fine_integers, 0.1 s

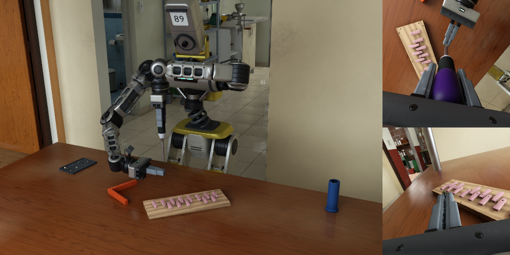R 450 61 89, -8 100 -5, 100 8 0, 2. L 450 69 300, 0 -1 -100, -97 -26 0, 34. Base. Camera 1817 891 829, -84 -43 -33, -45 89 -2
45020,6051,8887,-11831,-12865,-11224,181,44996,6915,29995,24876,-19104,31,3429,0,0,0

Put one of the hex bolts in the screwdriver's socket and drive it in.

44988,6073,8895,-11830,-12867,-11225,311,45028,6921,30087,24877,-19111,33,2395,-16,1,-1
